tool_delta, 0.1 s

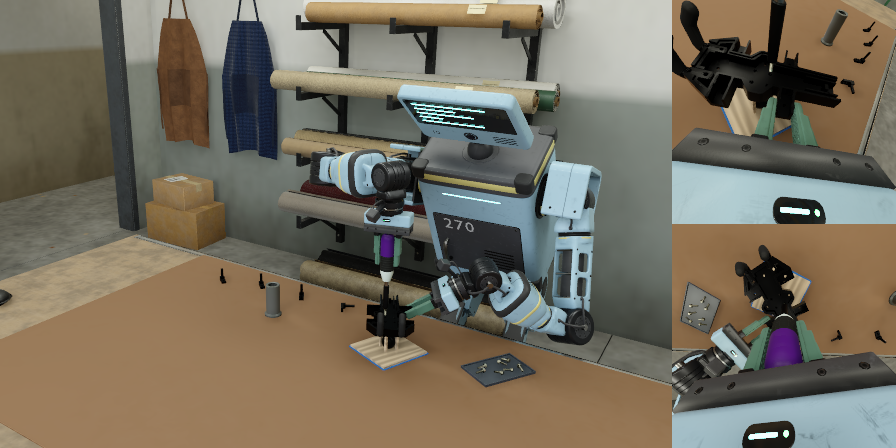R 133 583 1493, 0 100 -2, -95 0 31, 35. L 199 731 1518, -86 50 5, 6 0 100, 21. Base. Camera 822, 0 31 95, 100 -2 0

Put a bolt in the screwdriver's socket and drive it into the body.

R500500501500500500466 L499500500500500499479 B500500500
